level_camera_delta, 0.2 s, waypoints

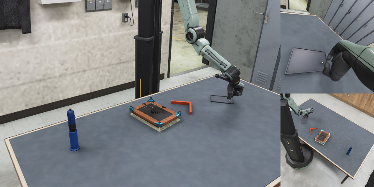R 608 804 1571, -2 100 6, 68 -3 73, 3, tips 22 41 129, 24 72 131, 8 53 89, -14 49 80. Base. Camera 836, 0 44 90, 100 -1 0

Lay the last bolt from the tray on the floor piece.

R494513506500500500501t500500500i500500500m500500500r500500500 B500500500
